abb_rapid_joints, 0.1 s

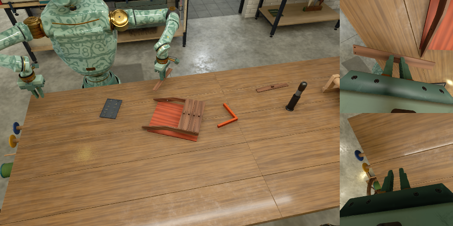R joints 106 53 -90 116 -123 112 -154, 470 -229 162, 1 0 -100, 0 100 0, 17. L joints 63 94 -57 121 119 -99 -68, 378 450 111, 0 0 -100, 81 -58 0, 17. Torso joints 229. Base. Camera 1457 305 1068, -63 11 -77, 17 99 0
T_ROB_R: MoveAbsJ [106.5,52.9,-89.8,115.6,-123.2,111.6,-153.5], vmax, fine, tool0;
T_ROB_R: g_MoveTo 16.8;
T_ROB_L: MoveAbsJ [62.8,94.5,-57.1,120.8,119.0,-98.9,-67.9], vmax, fine, tool0;
T_ROB_L: g_MoveTo 16.6;
Set_torso [228.9];
Set_base [0.0,0.0,0.0];

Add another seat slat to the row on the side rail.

T_ROB_L: MoveAbsJ [63.2,92.4,-53.1,119.6,122.8,-104.9,-43.5], vmax, fine, tool0;
T_ROB_L: g_MoveTo 0.0;
